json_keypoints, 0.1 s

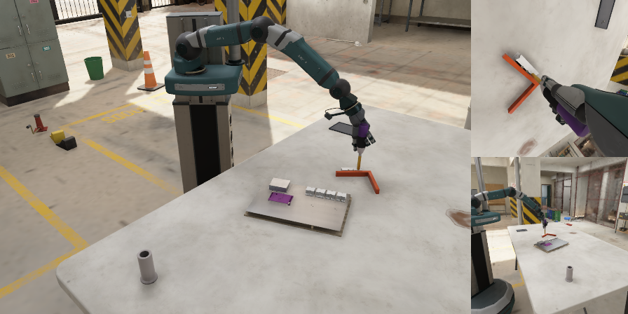R 371 711 145, 76 40 -51, -65 43 -63, 0, tips 73 90 79, 22 55 86, 5 43 73. Base. Camera 1692 394 815, -87 -12 -48, -11 99 -4
{"arm": {"points": [279.0, 662.4, 205.8, 377.0, 706.3, 151.3, 364.1, 714.8, 138.7], "thumb": [73.5, 90.5, 78.8], "index": [22.3, 54.6, 86.4], "middle": [5.0, 43.4, 72.9]}, "base": [0.0, 0.0, 0.000]}

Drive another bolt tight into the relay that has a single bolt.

{"arm": {"points": [279.6, 658.1, 205.1, 377.8, 702.0, 151.0, 364.9, 710.6, 138.3], "thumb": [64.0, 95.6, 79.5], "index": [22.3, 51.6, 81.4], "middle": [5.0, 44.5, 67.6]}}
